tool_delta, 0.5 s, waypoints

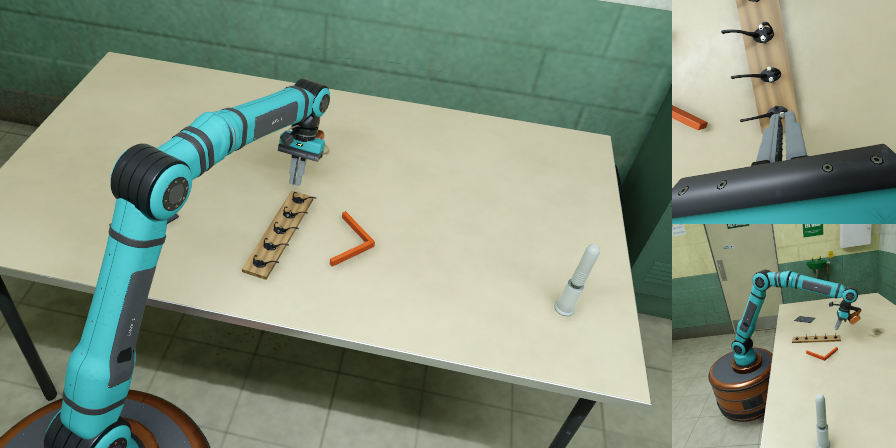R -46 1124 1287, -14 94 -33, -95 -3 31, 6. Base. Camera 1199, 4 71 71, 100 -5 0

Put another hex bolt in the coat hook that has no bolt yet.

R483487522502499505499
